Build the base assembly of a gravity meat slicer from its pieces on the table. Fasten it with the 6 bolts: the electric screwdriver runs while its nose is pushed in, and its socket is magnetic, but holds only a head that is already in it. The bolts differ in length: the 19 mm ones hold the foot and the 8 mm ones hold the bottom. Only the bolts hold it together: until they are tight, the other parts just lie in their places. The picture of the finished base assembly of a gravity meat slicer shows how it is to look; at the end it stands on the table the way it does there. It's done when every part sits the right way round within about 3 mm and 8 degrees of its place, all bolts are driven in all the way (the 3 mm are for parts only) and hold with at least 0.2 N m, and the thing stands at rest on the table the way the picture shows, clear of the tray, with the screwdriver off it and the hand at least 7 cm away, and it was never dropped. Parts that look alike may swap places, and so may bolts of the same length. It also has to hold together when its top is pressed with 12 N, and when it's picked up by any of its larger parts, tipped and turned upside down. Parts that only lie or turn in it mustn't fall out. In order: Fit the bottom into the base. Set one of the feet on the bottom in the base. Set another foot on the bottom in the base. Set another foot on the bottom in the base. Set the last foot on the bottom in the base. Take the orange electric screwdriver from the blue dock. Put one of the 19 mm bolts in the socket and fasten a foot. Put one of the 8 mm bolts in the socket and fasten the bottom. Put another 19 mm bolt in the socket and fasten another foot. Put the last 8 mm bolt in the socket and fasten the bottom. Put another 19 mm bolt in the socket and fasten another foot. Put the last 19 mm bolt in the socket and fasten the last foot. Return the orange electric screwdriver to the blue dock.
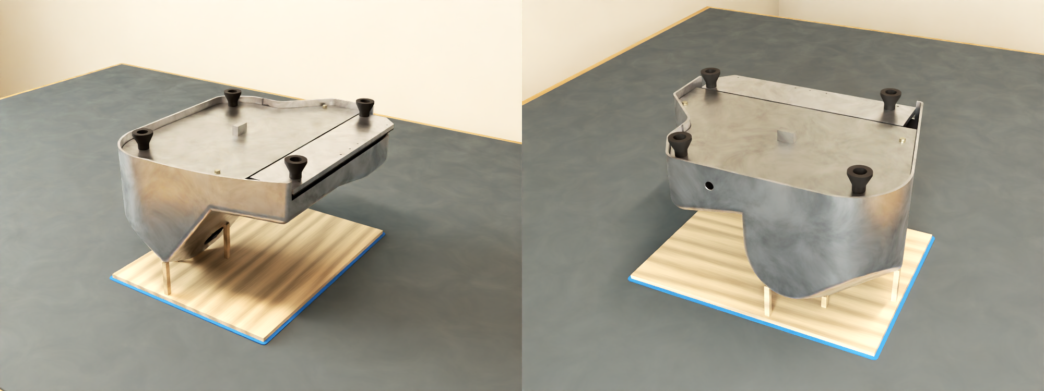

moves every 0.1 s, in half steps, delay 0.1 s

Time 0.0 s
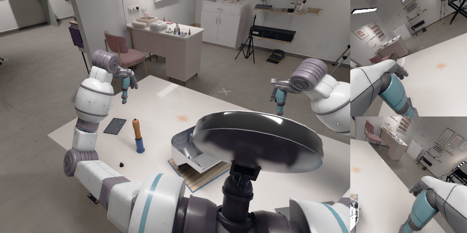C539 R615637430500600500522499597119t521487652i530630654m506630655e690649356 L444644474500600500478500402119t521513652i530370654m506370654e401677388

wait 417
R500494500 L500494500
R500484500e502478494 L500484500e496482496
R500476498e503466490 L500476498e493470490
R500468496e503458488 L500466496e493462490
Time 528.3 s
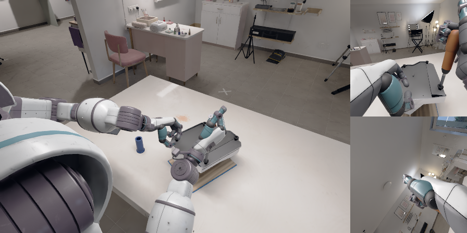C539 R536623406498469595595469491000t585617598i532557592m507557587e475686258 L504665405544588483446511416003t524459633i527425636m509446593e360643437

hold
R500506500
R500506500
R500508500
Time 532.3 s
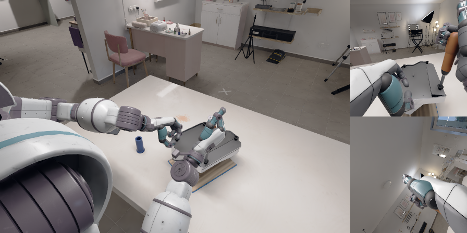C539 R536625405498470595595468492000t585617598i532557591m507557587e467688261 L504665405544588483446511416003t524459633i527425636m509446593e360643437

Re527494486
Re525496488
Re523496489
Re523496489
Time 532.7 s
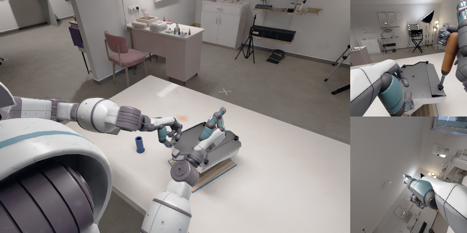C539 R536625405498470595595468492000t585617598i532557591m507557587e467688261 L504665405544588483446511416003t524459633i527425636m509446593e360643437

Re527494486
Re527496486
Re525496488
Re523496489
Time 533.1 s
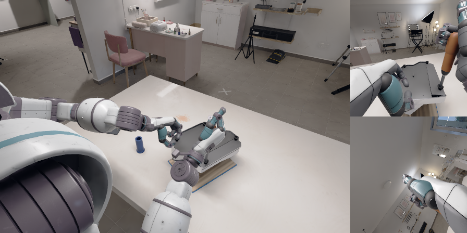C539 R536625405498470595595468492000t585617598i532557591m507557587e467688261 L504665405544588483446511416003t524459633i527425636m509446593e360643437

Re525494488
Re525496486
Re525496488
R502504500
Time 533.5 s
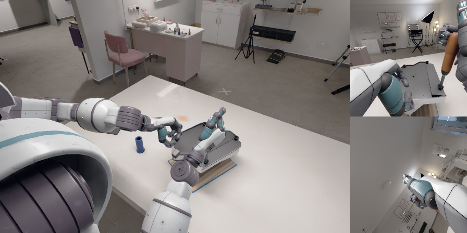C539 R536625405498470595595468492000t585617598i532557591m507557587e467688261 L504665405544588483446511416003t524459633i527425636m509446593e360643437

R502500502e535494486
R502494502
R502488500e529494490
R502480498
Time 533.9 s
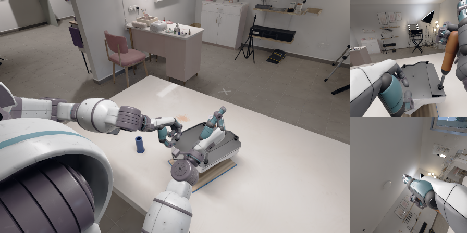C539 R536624406498470595595469492000t585617598i532557591m507557587e469688261 L504665405544588483446511416003t524459633i527425636m509446593e361643437

R502472500e518498503
R498466500e520498505
R498466500
R498470500
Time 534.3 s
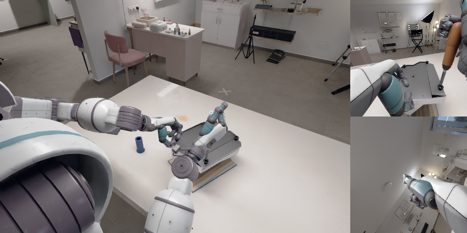C539 R536617405498468595595469491000t585617598i532556591m507557587e473687261 L504665405544588483446511416003t524459633i527425636m509446593e361643437

R500480502
R500492500
hold
hold
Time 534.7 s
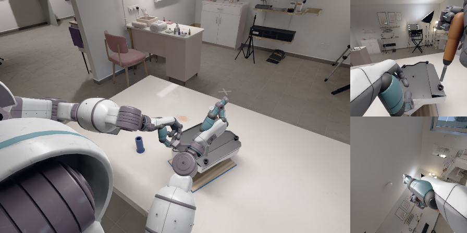C539 R536613406498468595595469491000t585617598i532556591m507557587e476687262 L504665405544588483446511416003t524459633i527425636m509446593e361643437

hold
hold
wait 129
L498502502
L492504506500496500500
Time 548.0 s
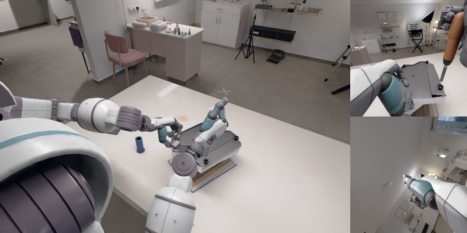C539 R536614406498468595595469491000t585617598i532556591m507557587e476687262 L504665405544588483446511416003t524459633i527425636m509446593e360643437

L483508515500490502500
L472512526498486502500
L462516536496482504500e470498496
L453520547496476506500
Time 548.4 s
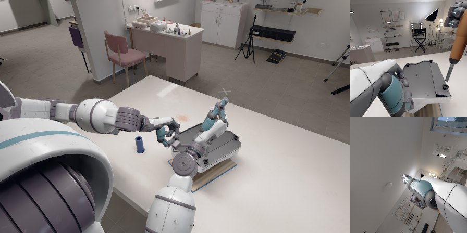C539 R537614406498468595595469491000t585617598i532556591m507557587e476687262 L501667409544588485451509413003t524459633i527425636m509446593e357644436

L445526553497470508500e462498494
L438532562497466508500
L436532568497464508500e459496492
L432534568497464510500
